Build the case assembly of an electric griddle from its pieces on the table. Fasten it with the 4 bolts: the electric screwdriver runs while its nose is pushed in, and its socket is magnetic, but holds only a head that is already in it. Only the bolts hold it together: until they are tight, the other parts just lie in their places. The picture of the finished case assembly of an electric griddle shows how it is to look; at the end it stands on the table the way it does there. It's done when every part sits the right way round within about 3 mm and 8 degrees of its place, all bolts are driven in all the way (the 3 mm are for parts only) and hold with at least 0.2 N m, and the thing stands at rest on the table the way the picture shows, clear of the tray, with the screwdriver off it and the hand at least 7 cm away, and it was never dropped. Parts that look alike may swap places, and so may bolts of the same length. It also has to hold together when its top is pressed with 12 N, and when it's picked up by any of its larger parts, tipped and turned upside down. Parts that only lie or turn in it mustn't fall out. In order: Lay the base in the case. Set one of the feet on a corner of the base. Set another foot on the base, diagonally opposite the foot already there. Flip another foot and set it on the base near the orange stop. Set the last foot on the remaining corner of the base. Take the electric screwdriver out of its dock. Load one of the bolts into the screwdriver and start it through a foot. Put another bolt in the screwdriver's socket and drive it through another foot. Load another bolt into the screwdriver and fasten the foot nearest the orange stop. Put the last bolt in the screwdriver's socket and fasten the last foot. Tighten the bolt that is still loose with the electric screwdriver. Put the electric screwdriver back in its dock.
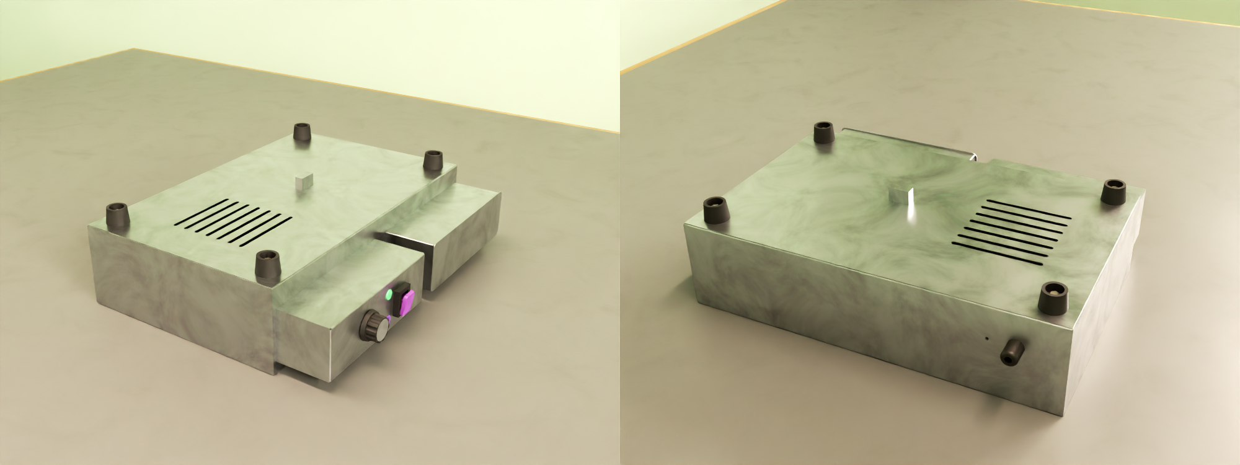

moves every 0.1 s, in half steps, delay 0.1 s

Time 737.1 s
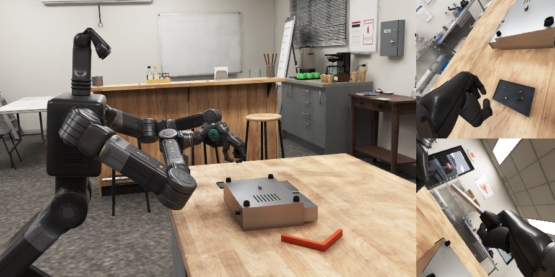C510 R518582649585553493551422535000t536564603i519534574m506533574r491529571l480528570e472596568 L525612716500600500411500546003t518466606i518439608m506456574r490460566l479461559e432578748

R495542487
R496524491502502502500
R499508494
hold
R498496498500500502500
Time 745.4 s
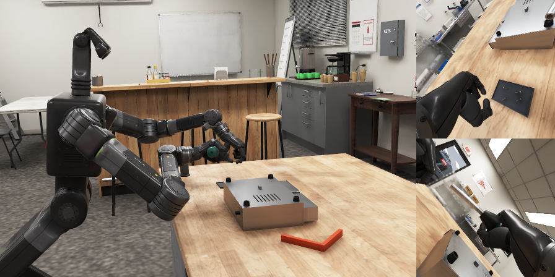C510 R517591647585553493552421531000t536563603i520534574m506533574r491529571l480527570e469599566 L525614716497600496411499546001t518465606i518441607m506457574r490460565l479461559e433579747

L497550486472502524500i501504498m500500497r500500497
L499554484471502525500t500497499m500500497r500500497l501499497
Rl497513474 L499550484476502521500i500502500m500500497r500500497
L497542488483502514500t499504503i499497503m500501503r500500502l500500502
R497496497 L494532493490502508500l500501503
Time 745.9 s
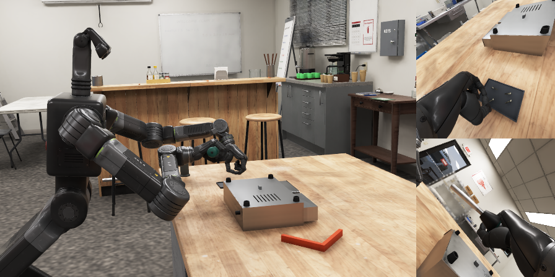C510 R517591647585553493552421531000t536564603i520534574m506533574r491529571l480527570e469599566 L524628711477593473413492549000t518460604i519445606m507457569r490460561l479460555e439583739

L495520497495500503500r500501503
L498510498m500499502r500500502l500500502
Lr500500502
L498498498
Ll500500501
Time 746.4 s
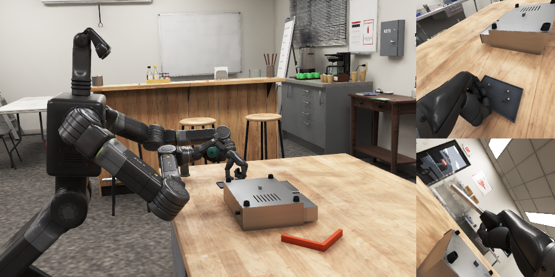C510 R517591647585553493552421531000t536564603i520534574m506533574r491529571l480527570e469599566 L524631711475592471413492549000t518464606i518443608m507457574r490460565l479461559e440584738

Rr498512475
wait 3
L498498498
L498500498
L498502498
L500502498
Rt498510493m499511478 L499502496
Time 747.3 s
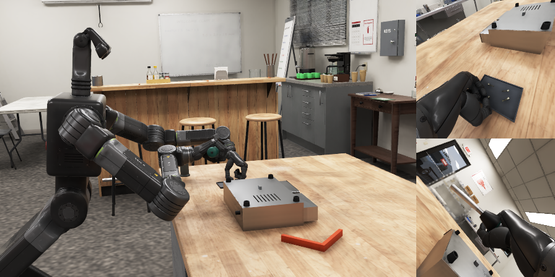C510 R517591647585553493552421531000t536564603i520534574m506533574r491529571l480527570e469599566 L523632711475592471413492549000t518464606i518443608m507457574r490460566l479461559e439584738

L497502497
Ri500510478 L497502497
Rt498510494 L498496498
hold
Li500499500
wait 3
Rl497513475
hold
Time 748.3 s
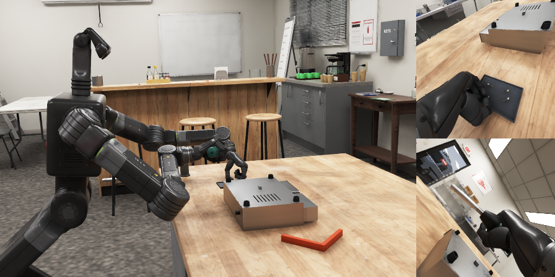C510 R517591647585553493552421531000t536564603i519534574m505533574r491529571l480527570e469599566 L523632711475592471413492549000t518464606i519442608m507457574r490460566l479461559e439584738

L498500498
L498502498t500499500i500501500
L498504498t500496500i500505500
Rt497510494
Lt500497500i501504500
Lt499497501i500503501
Ri501510478 L498498498t500502500i500500501
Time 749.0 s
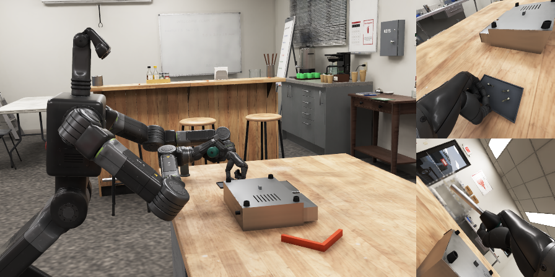C510 R517591647585553493552421531000t536563603i519534574m505533574r491529571l480527570e469599566 L524632711475592471413493549000t518460607i519447608m507457574r490460566l479461559e440584737

L496496499t500499499i500501499
Rr499513475 L496494499t500497497i501504497m500500497r500500498l500500498
L498490498t500493497i501506497r500500497
Lm500500497r500500497l501500497
L500492498m500500497r500500497
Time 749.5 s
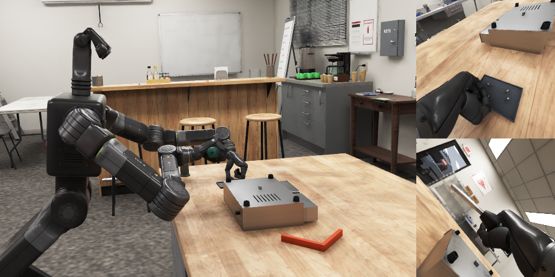C510 R517591647585553493552421531000t536563603i519534574m505533574r491529571l480527570e469599566 L523631711475592471413492549000t518460606i519447608m507456570r490460563l479461557e439584738

Lm500500497r500500497l501499497
Lm500500497r500500497
Lm500500497r500500497l500500498
Lm500500497r500499497l500500498
Lm500500497l500500498
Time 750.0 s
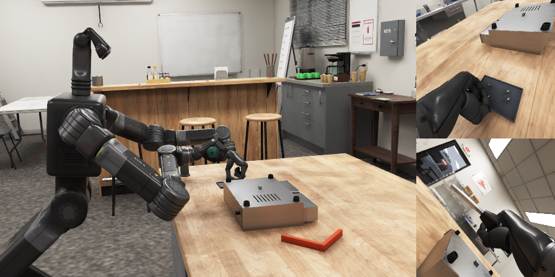C510 R517591647585553493552421531000t536563603i519534574m505533574r491529571l480527570e469599566 L523631711475592471413492549000t518460606i519447608m507456565r491460558l479460553e439584738

Lt502489493i503511493m500499498l500499499
L497494497t503483488i504516488r499498500
L498490498t503482487i504517487r499498499l500499499
L498488498t503481487i504518487m500500499
Rl497513474 L500486500r500499499l500499499
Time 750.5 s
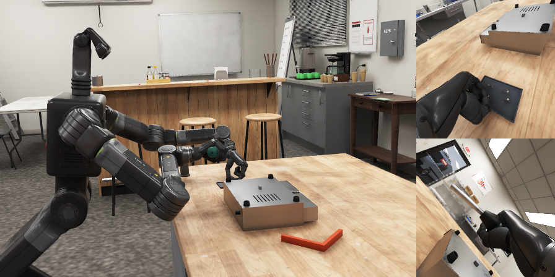C510 R517591647585553493552421531000t536563603i519534574m505533574r491529571l480527570e469599566 L523630711475592471413492549000t518460606i519447608m507455564r490458557l479459552e439584738

Rt498510494 L500486498r500499499
L498488498
L497492497
hold
hold
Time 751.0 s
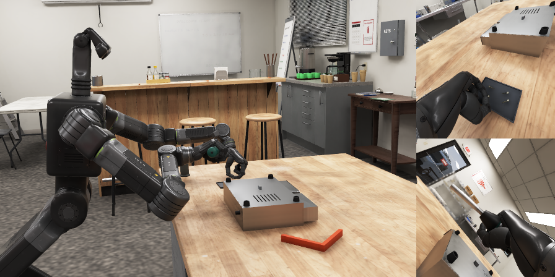C510 R517591647585553493552421531000t536564602i519534574m506533574r491529571l480527570e469599566 L523628711475592471413492549000t518460607i519448608m507456563r490457556l478458551e439583738

hold
hold
hold
hold
hold
Rt498511493
hold
hold
Rr498512475
hold
hold
hold
hold
hold
hold
hold
hold
Li504518486
hold
hold
Rt497511493
hold
hold
hold
hold
Rl498513474
hold
hold
hold
hold
Rl497513475
hold
hold
Rr499513475
hold
hold
hold
hold
Rm500511478
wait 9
Rm499511478
hold
hold
hold
hold
Rr498512475
hold
hold
hold
hold
hold
Rt498511492
hold
hold
hold
R498494498t498510494 L498494498
R498494502m499511479 L498490500
R498496509 L497482503500498500500
R499502516 L493476506500496500500
R502508526 L486472513500490498500
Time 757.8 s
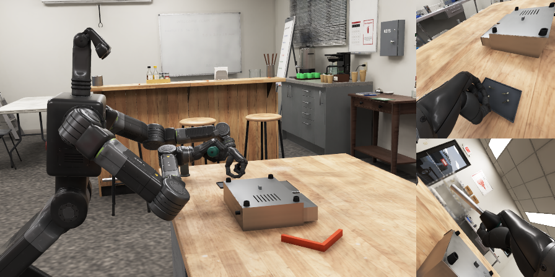C510 R517591649585553493552421531000t537564603i519534574m505533574r491529571l480527570e469599568 L523626711475592470413492548000t518460607i519448608m507456563r490457556l478458551e439583740

R502516536t497510494 L482470520500486498500
R502524549 L476468530499480496500
R504532556e497508554 L473468536499476496500
R503538563 L470468541499472496500
R502540565m499511478 L468470542497472497500
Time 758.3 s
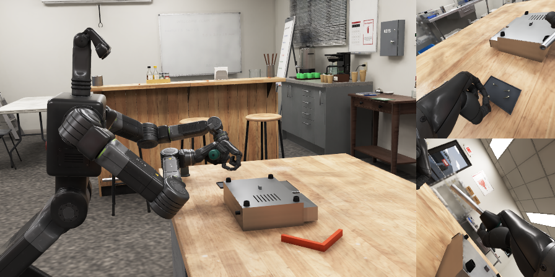C510 R519599662585553493552421531000t536564603i519534574m505533574r491529571l480527570e468601580 L518618719484593466405495531000t518460607i519448608m507456563r490457556l478458551e427583749

R501540563 L470472539497472497500
R501536563e489500562 L471476535499474496500
R500530559 L475480528499478496500
R502524557e496486560 L478484523500484498500
R500520549500500502500e503478554 L485490517500488498500
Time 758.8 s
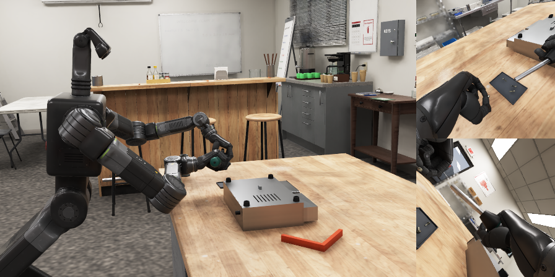C510 R520608677585553492552420531000t536564603i519534574m505533574r491529571l480527570e465602595 L512614727494593463401498512000t518460607i519448608m507456563r490457556l478458551e415581756

R501510543 L492492510
R501504533 L495496503500498500500
R501500524r499513475
R499498515
R498498509
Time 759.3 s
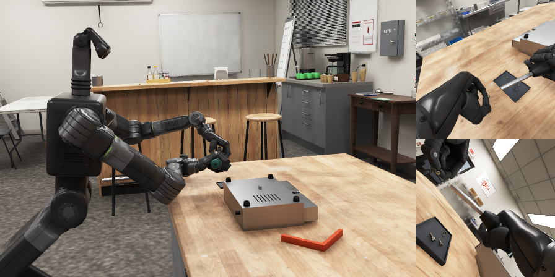C510 R520611687585553492552420531000t536564603i519534574m505533574r491529571l480527570e464599604 L511613729496593462400499508000t518460607i519448608m507456563r490457556l478458551e413580757

Lt503482487
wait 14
Rm500511478
hold
hold
Rt498510494
hold
hold
hold
Rr498512475
hold
hold
hold
Rm499511478
hold
hold
hold
hold
hold
hold
hold
Ri501510478
hold
hold
hold
hold
Rt497511493 Lt503482488
hold
Li504518485
hold
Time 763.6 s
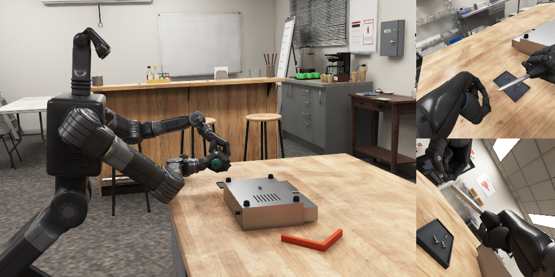C510 R520612687585553493552420531000t536564603i519534574m505533574r491529571l480527570e464599604 L511613729496593462400499508000t518460607i519448608m507456563r490457556l478458551e413580757

hold
hold
hold
hold
hold
hold
Rr499513475
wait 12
Rm499510477
hold
hold
hold
hold
hold
hold
R499496504
R498496511
R497496515r498512475
R495498515
R497498513
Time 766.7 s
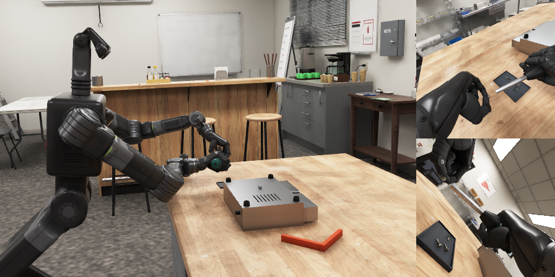C510 R520612690585553492552420531000t536564603i519534574m505533574r491529571l480527570e463598607 L511613729496593462400499508000t518460607i519448608m507456563r490457556l478458551e413580757

R498496509
hold
hold
R498496498
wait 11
Rm500511478
hold
hold
hold
hold
Rr499513475
hold
Lt504482488
Rm499511478
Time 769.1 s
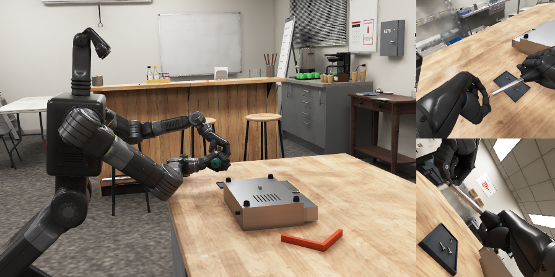C510 R520612692585553493552420531000t536564603i519534574m506533574r491529571l480527570e462598609 L511613729496593462400499508000t518460607i519448608m507456563r490457556l478458551e413580757

hold
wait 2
R498496498
R500498502
R499498504
R499498506
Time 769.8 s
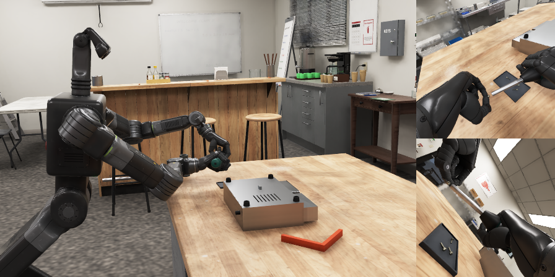C510 R520612692585553493552420531000t536564603i519534574m505533574r491529571l480527570e462598610 L511613729496593462400499508000t518460607i519448608m507456563r490457556l478458551e413580757

R499498504
R499498504
R497496503
hold
R496496501
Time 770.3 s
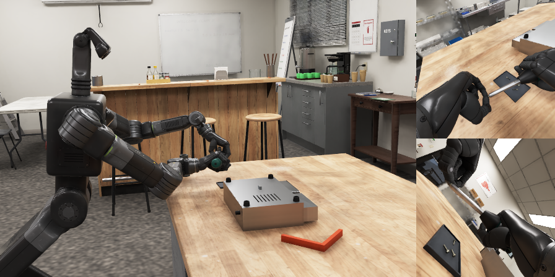C510 R520613694585553493552420531000t536564603i519534574m505533574r491529571l480527570e461598611 L511613729496593462400499508000t518460607i519448608m507456563r490457556l478458551e413580757

R498498500
R500498498
R500496498t498510493 L499496496
R500494498
R500492498r498512475
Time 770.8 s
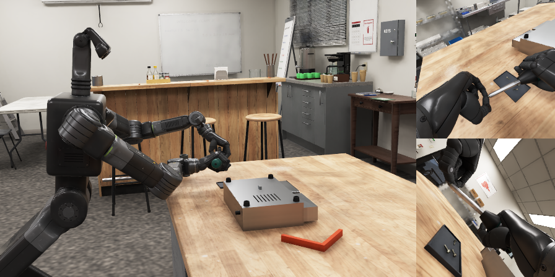C510 R521613694585553493552420531000t537564602i520534574m505533574r491529571l480527570e461598611 L511613729496593462400499508000t518460607i519448608m507456563r490457556l478458551e413580757

R498492498
R496494499
Re502494508
R494496499
R496496501
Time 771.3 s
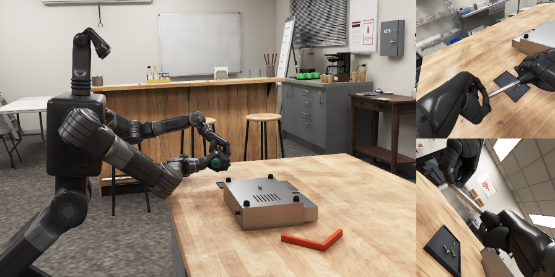C510 R520613694585553492552420531000t537564602i520534574m505533574r491529571l480527570e462597611 L511613729496593462400499508000t518460607i519448608m507456563r490457556l478458551e413580757

R498498500
R500498502
R499498504t497510494
R499496506
R497496507
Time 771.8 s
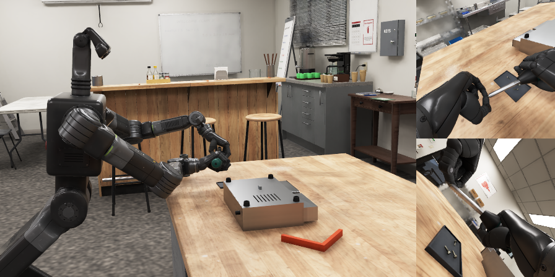C510 R521613695585553493552420531000t536564602i519534574m505533574r491529571l480527570e461597612 L511613730496593463400499508000t518460607i519448608m507456563r490457556l478458551e413580757

R498498509
R499498513
R499498513
hold
hold
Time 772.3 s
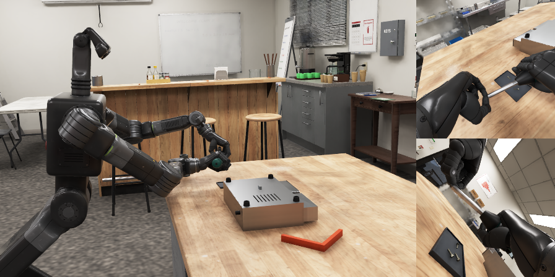C510 R521613697585553494552420531000t536564603i519534574m505533574r491529571l480527570e461596614 L511613731496593463400499508000t517460606i519448608m507456563r490457556l478458551e413580757

hold
R495494497
R496494491r499513475
R495492487
R496494489
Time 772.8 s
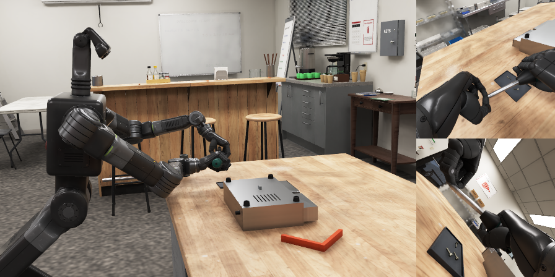C510 R521613695585553493552420531000t536564602i519534574m505533574r491529571l480527570e461597612 L511613730496593462400499508000t518460607i519448608m507456563r490457556l478458551e413580757

hold
R497496497
hold
hold
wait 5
R497496497
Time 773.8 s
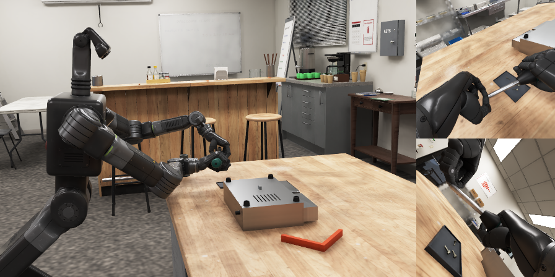C510 R521613694585553493552420531000t536564602i519534574m505533574r491529571l480527570e461597612 L511613729496593462400499508000t518460607i519448608m507456563r490457556l478458551e413580757

R497496495
hold
L498496498500498500500
hold
hold
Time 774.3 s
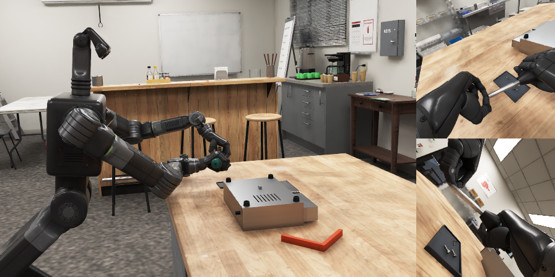C510 R520613694585553493552420530000t536564602i519534574m505533574r491529571l480527570e461597612 L511613729496593462400499507000t519460607i519448608m507456563r490457556l478458551e413580757

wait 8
Rr498513475
hold
hold
hold
hold
hold
hold
hold
Rl498513476
Rt498510494 Li504517486
hold
Rl497513476
hold
hold
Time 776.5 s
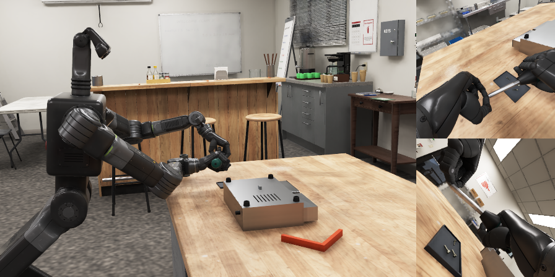C510 R520613694585553493552420530000t537564603i519534574m505533574r491529571l480527570e461597612 L511613729496593462400499507000t519460607i519448608m507456563r490457556l478458551e413580757

hold
hold
hold
hold
hold
hold
Rt497510494
hold
Lt503481487
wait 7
Rr499513475
hold
hold
Lt501489494i502510493
Lt500499499i500501499
Lt500501500i500499500
Lt500502500i500498500
Lt500503500i500498500
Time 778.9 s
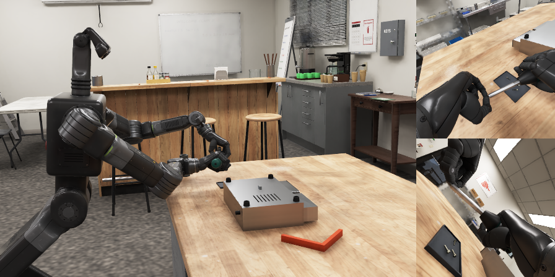C510 R521613694585553492552420531000t536564603i519534574m505533574r491529571l480527570e461597611 L511613729496593462400499507000t519461607i519447608m507456563r490457556l478458551e413580757

R498494498 Lt500503500i499497500
Lt500506500i499493500m500501505r500502503l500501501
Lt499504500m500501506r500503504l501502505
Rm500511478 Lm499500506r500500505l500501504
Lm499500506r500501504l500501503
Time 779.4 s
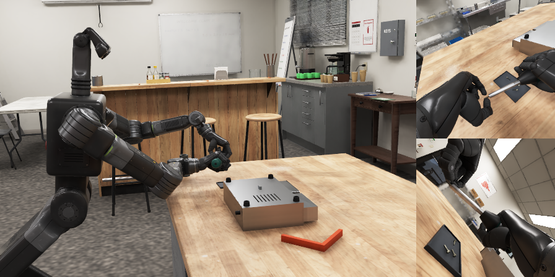C510 R521613694585553492552420531000t536564603i519534574m505533574r491529571l480527570e461597611 L511613729496593462400499507003t518466607i518440608m507457568r490459560l479460554e413580757

Lm500500505r500500502l500500502
Lm500500502r500500502
Lt500500499m500500502r500500502l500500502
Lr500501503
Rr498513475 Lr500500502l500500502
Lr500500502l501501502
hold
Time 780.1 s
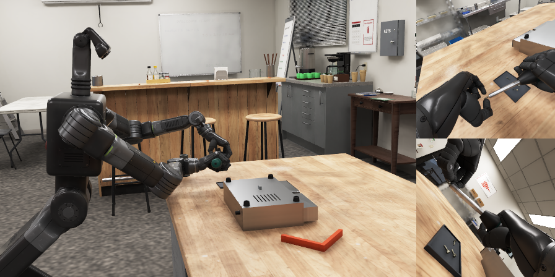C510 R520613694585553493552420531000t536564603i519534574m506533574r491529571l480527570e461597611 L511613729496593462400499507004t518467606i518439608m506457574r490460566l479461560e413580757

hold
hold
hold
Rm499511478
hold
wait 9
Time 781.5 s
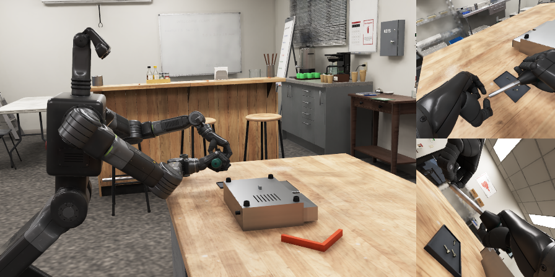C510 R520613694585553493552420531000t536564603i519534574m505533574r491529571l480527570e461597611 L511613729496593462400499507004t518467606i518439608m506457574r490460566l479461560e413580757

hold
hold
hold
hold
hold
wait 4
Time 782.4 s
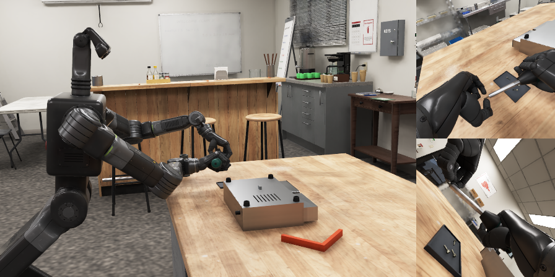C510 R520613694585553493552420531000t536564603i519534574m505533574r491529571l480527570e461597611 L511613729496593462400499507004t518467606i518439608m506457574r490460566l479461560e413580757

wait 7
Rr499513475
R497496495 L498496500
R498494490 L498496502
R499492484 L499494506
R501486477496500501500 L500494508
R506480470490500502500t498510494 L500492510
